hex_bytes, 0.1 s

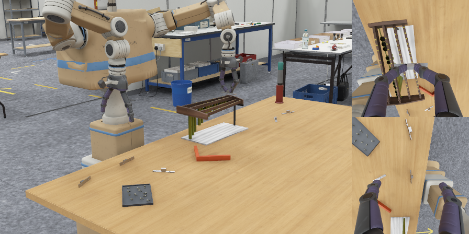R -225 425 1577, -8 100 6, -77 -10 63, 126, tips 0 -74 146, 0 74 147. L 224 431 1969, 1 100 0, 66 0 -75, 13, tips 0 15 145, 0 -14 146. Base. Camera 640, -1 27 96, 100 3 0

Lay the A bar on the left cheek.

8008008008008008000008008008008008008006F380E7FD8007FD7DEFF8800800800800800800800800800
